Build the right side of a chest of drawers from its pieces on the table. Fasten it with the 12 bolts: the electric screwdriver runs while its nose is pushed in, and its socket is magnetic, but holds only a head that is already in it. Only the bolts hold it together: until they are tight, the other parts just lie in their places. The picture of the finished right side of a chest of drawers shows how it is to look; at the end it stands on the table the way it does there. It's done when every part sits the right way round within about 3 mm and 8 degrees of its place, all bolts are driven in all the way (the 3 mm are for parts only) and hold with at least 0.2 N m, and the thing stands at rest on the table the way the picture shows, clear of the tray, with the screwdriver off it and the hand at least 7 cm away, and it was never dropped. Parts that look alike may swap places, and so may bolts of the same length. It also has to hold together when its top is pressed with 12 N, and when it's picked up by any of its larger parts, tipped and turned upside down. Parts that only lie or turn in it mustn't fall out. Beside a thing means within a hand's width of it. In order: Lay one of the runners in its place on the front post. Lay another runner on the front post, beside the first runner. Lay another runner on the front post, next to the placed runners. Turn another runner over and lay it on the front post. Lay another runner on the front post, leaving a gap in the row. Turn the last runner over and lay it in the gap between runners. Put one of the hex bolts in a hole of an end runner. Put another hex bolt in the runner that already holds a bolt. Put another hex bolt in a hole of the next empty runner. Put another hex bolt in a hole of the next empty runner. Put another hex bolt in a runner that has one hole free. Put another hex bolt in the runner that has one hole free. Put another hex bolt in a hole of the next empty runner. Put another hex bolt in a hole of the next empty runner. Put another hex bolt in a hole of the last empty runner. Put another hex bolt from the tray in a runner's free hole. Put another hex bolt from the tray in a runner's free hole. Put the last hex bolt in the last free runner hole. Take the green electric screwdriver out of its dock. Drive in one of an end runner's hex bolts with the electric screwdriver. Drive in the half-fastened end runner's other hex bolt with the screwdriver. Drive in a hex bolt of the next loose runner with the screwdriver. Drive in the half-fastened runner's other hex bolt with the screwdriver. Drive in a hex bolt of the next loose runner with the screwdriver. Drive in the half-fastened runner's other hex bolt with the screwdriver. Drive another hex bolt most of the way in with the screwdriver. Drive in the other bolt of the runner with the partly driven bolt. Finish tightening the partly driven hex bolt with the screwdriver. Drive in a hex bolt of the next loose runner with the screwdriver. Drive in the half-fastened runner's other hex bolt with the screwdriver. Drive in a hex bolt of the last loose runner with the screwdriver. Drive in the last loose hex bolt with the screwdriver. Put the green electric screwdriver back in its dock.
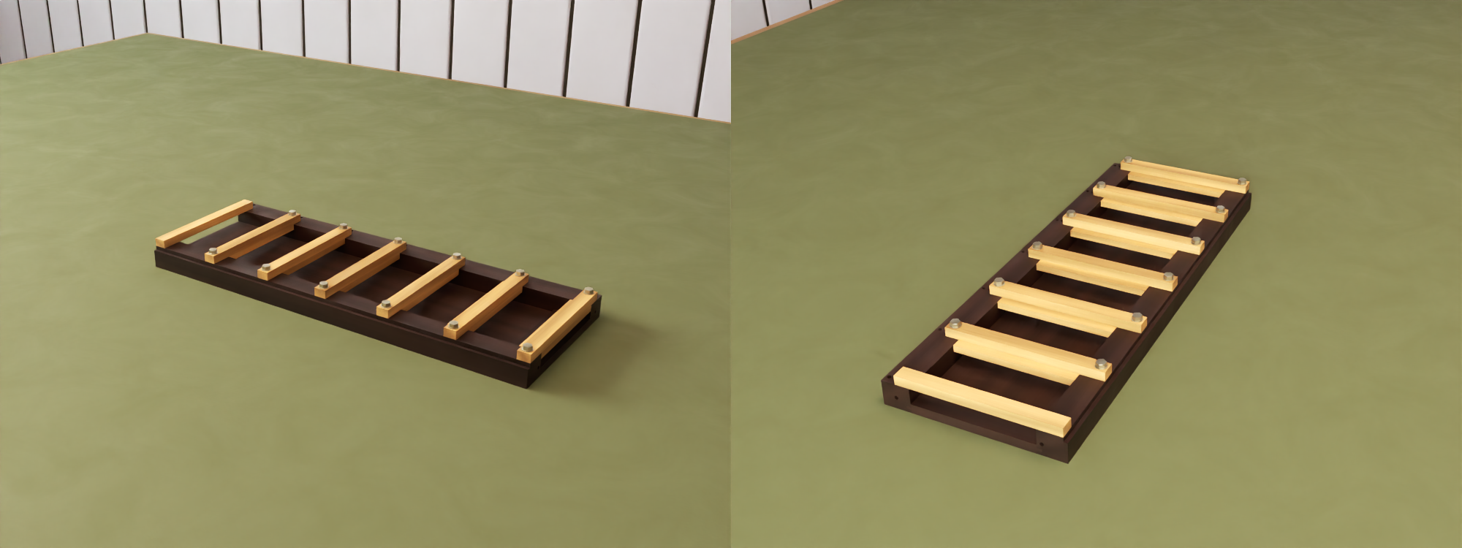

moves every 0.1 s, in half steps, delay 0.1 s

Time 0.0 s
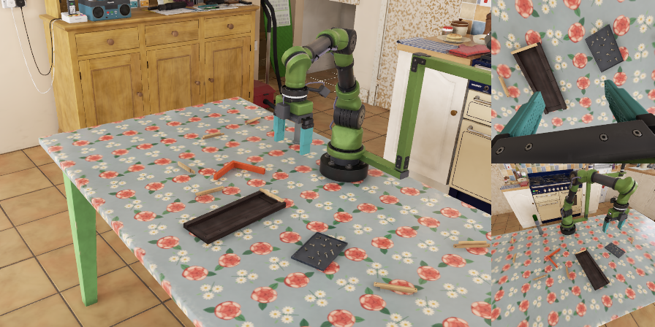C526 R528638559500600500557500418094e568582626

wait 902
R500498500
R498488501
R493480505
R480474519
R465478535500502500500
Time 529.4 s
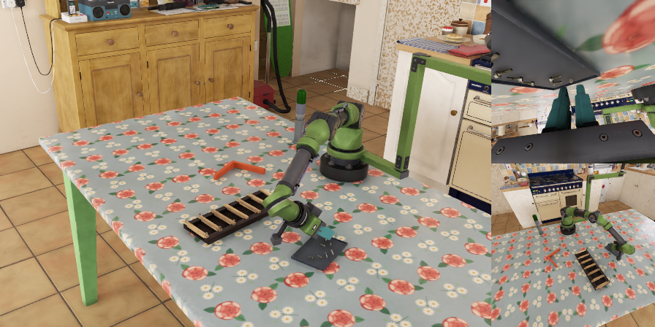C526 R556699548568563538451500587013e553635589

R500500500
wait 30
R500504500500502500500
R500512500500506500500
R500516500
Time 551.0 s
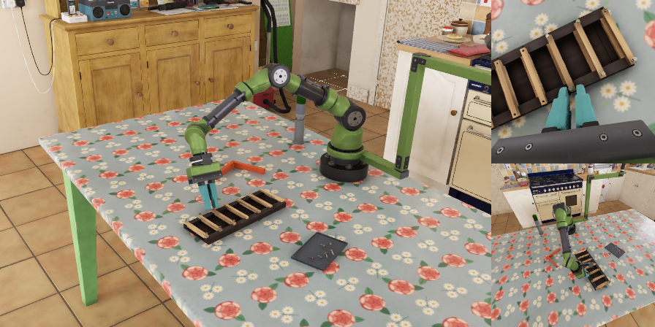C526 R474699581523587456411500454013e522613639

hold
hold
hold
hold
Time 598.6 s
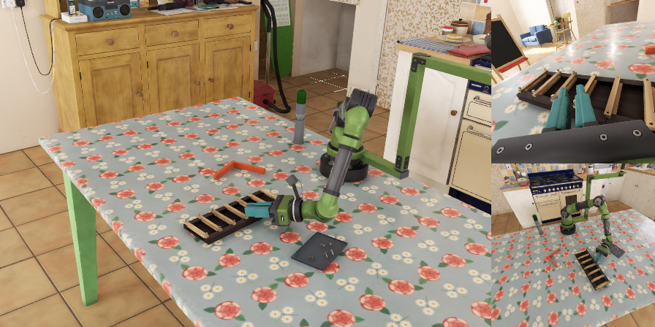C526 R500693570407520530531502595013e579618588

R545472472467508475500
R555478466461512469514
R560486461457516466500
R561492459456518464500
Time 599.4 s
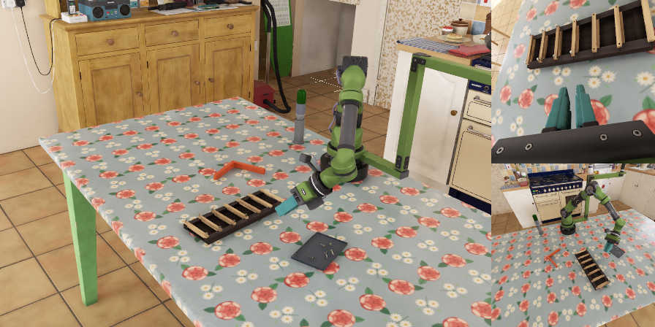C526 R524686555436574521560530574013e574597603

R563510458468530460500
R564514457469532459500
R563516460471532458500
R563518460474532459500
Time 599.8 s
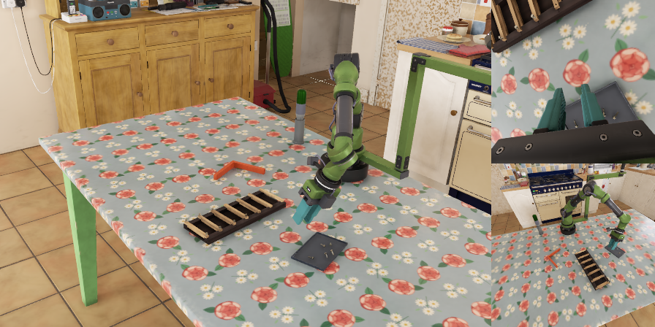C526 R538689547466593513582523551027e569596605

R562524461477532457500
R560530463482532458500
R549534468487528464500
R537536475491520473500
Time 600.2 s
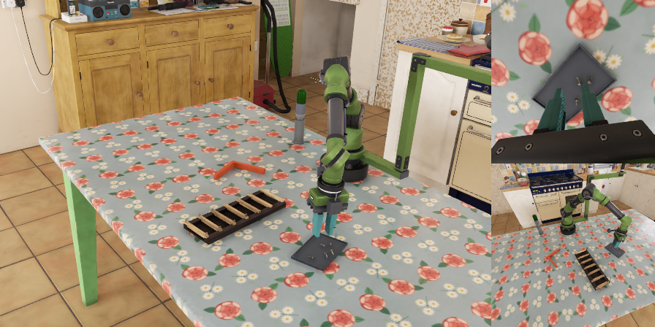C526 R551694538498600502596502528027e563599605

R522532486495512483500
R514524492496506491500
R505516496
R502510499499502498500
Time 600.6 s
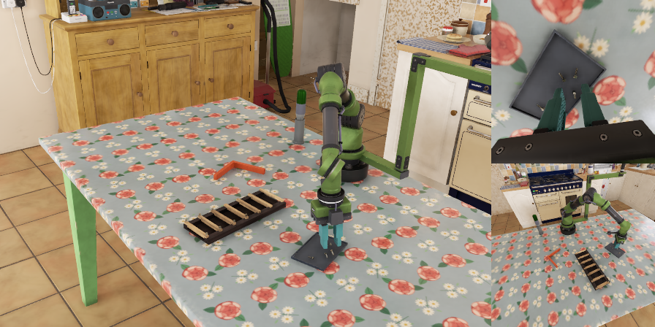C526 R556700535509600498598492520027e559603603

hold
R501502502
hold
R500500500
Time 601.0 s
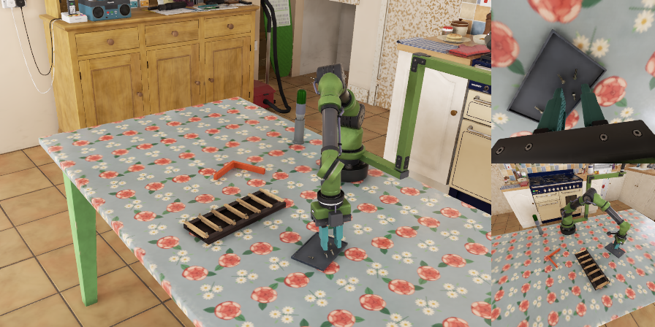C526 R556701536509600498598491519027e558604603

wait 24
R500500500500500500483
hold
hold
hold
hold
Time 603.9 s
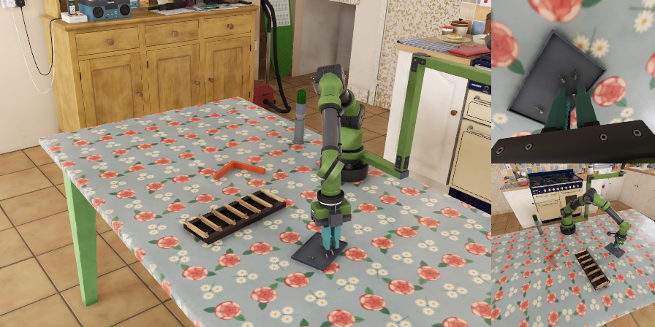C526 R556701535509600498598491519010e558604603

hold
R500504500
R500510500
R502514499
R502512499
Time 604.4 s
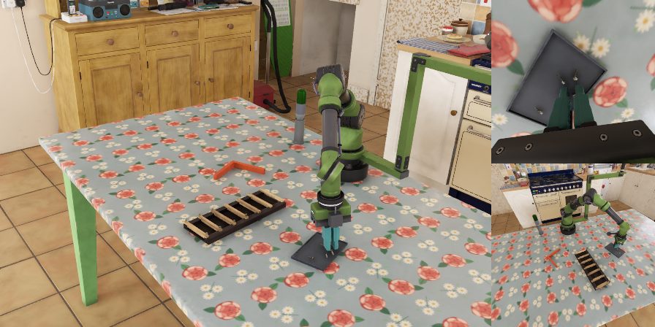C526 R556702535509600498598491519010e558604602

R500508500
hold
hold
R500500500500500500490
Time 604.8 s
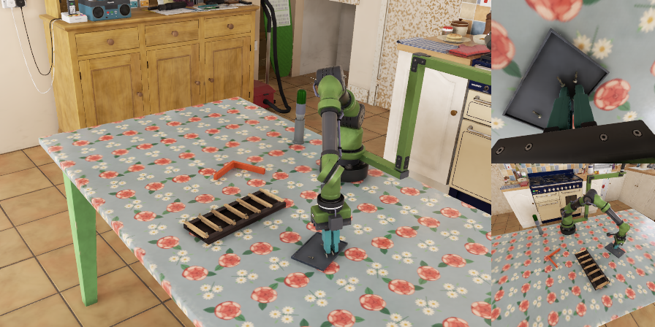C526 R556704535509600498598491519010e558605602

hold
hold
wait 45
R500498500
R498490501503500501500
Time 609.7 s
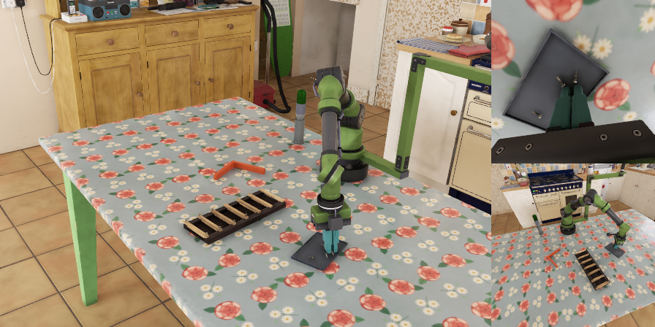C526 R556704535509600498598491519006e558605602

R493478505505498502500
R481464517512496508500
R467456529523494512500
R455456543534490518500
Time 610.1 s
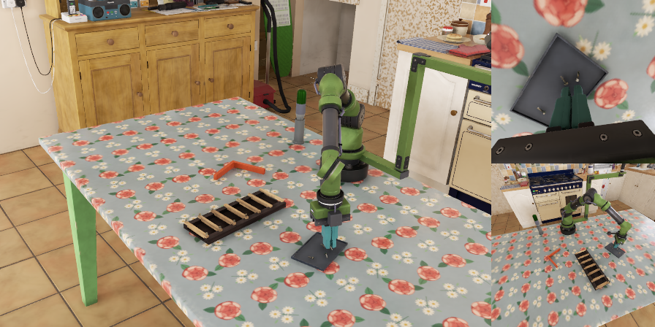C526 R554699537507600503598493520006e559604602

R447460553542488521500
R442466557547488523500
R439474561550488525500
R439478561551488524500
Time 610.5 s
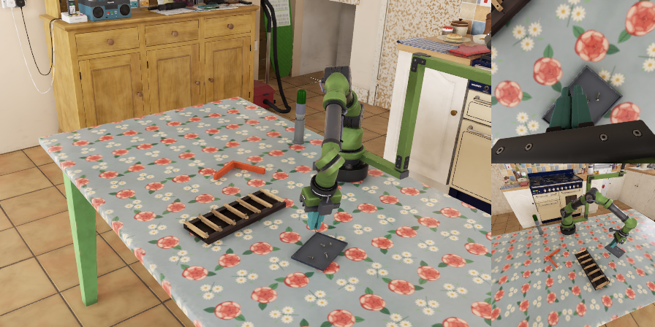C526 R545691546493596526597500526006e563605600

R437482562551490522500
R436486560552490521500
R438490559552490521500
R440496558552490519500
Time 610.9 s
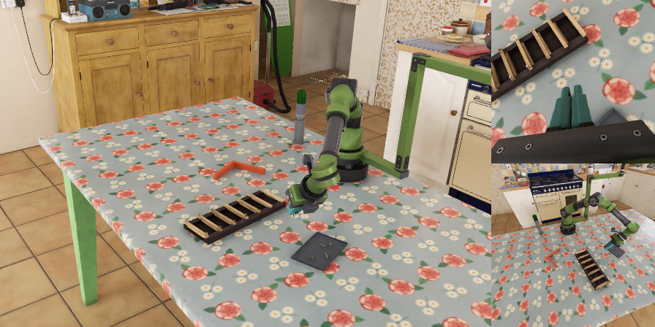C526 R529686560473575561593505536006e567612593

R438500559552492519500
R440508558551494517500
R446516551546494515500
R456522540538494512500
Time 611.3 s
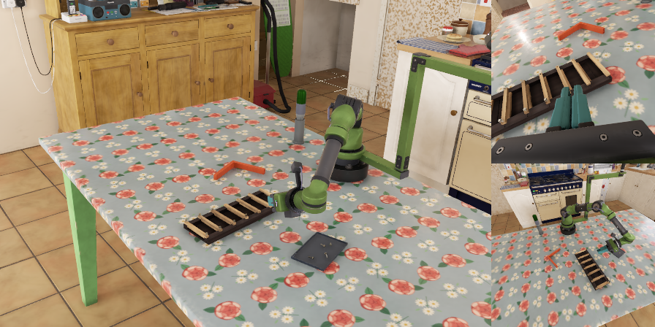C526 R516686573460542581590503543006e568624587

R469524529528496510500
R481522517516498506500
R491520508507500501500
R497514503503500501500
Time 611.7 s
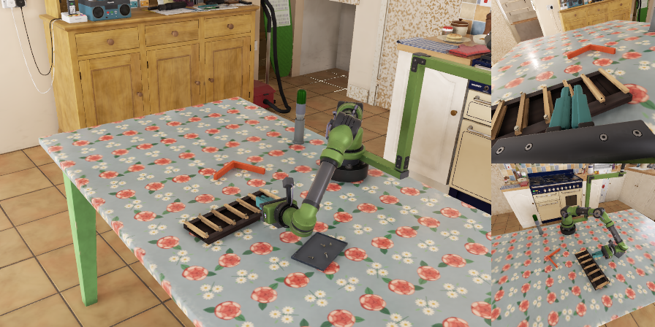C526 R509691579455521587589500546006e568635584

R498508501
R500504500
R500502500
hold
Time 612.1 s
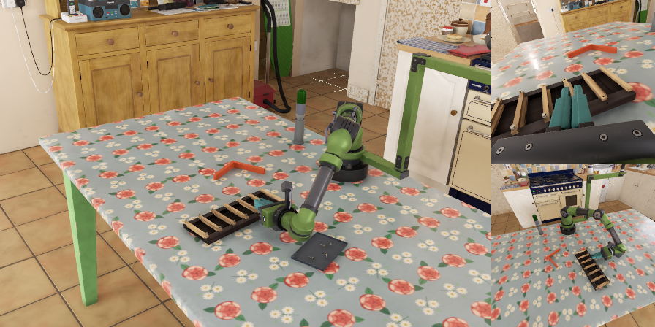C526 R508693580455519587589500546006e568637584

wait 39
R500502500
R500506500
R500508500
R500506500
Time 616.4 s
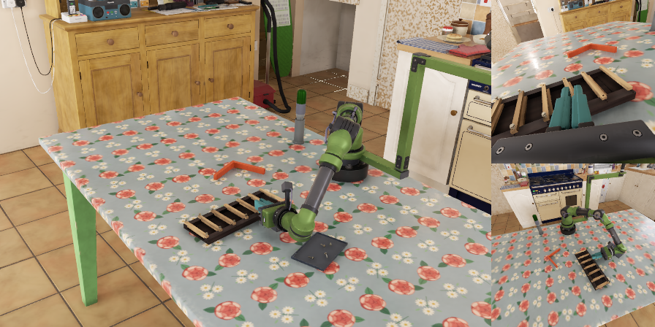C526 R509694580455520587589500546006e567637584

R500506500
R500506500
R500506500
hold
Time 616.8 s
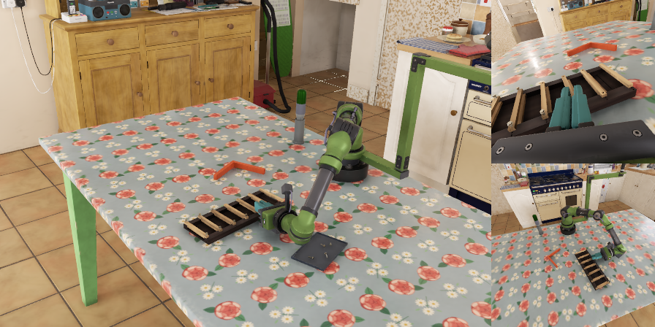C526 R509695580455520587589500546006e567638583

hold
hold
hold
hold
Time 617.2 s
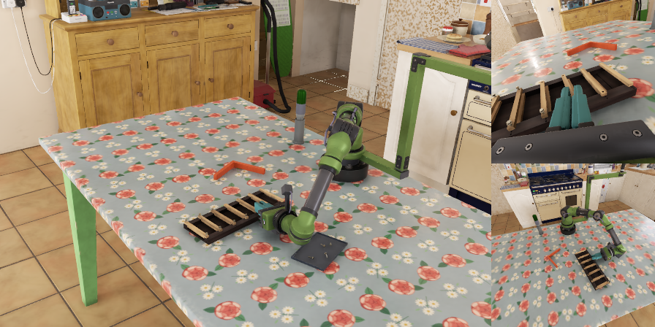C526 R509696580455520587589500546006e567639583

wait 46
R501500502
hold
hold
hold
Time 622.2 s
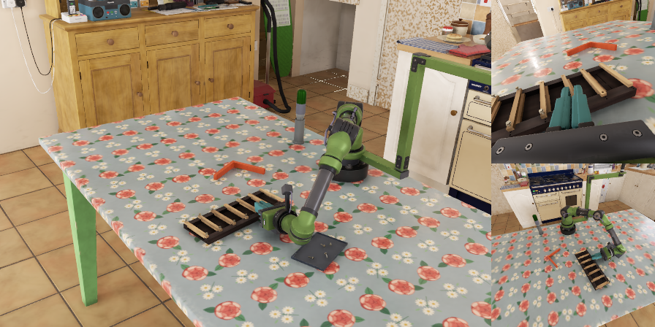C526 R509696580455520587589500546006e567638583

hold
hold
hold
hold
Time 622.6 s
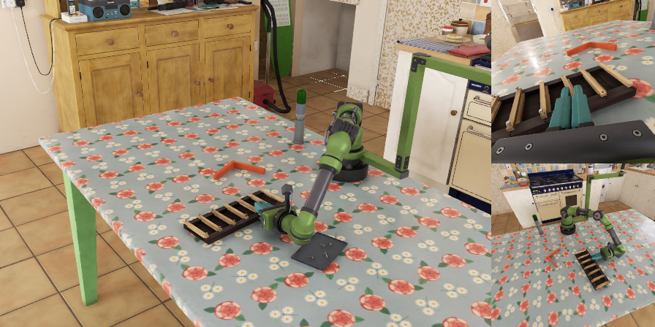C526 R509696580455520587589500546006e567638583

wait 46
R500500500500500500514
hold
R500500500500500500507
hold
hold
hold
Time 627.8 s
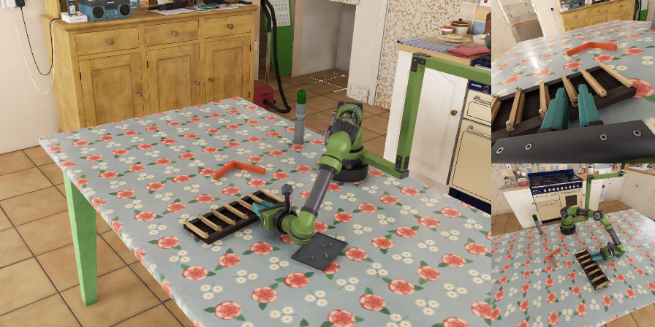C526 R509696580455520587589500546020e567638583

hold
hold
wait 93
R500496500
R501488497497500499500
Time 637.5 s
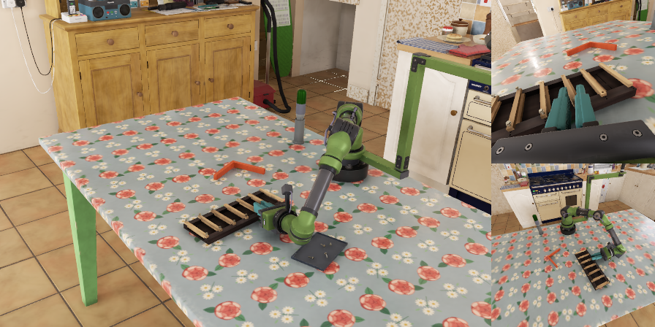C526 R509695580455520587589500546013e567638583

R508480492493500499500
R518472481486500497500
R529468470473502494500
R540470457462504492500e498436520
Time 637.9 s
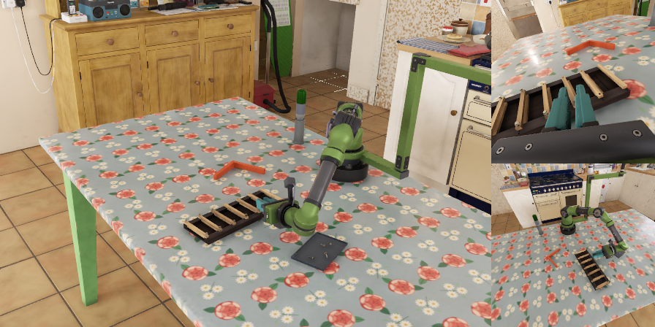C526 R511691577456527585589502546013e568633584

R547478447454506489514
R552486443450508489500
R553494440447508488500
R554500438447508488500
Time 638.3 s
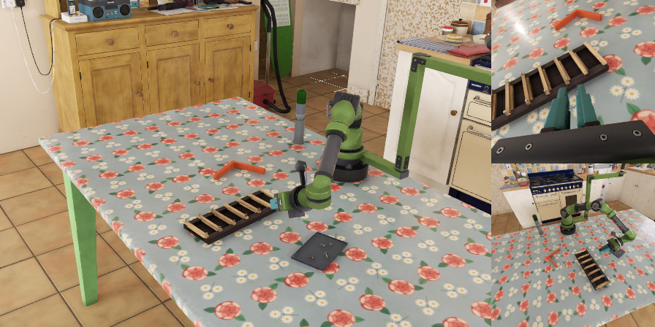C526 R522686566463558572591510539023e568620589

R556506437448510485500
R556510437447512483500
R556512437447512483500
R556514437449512483500
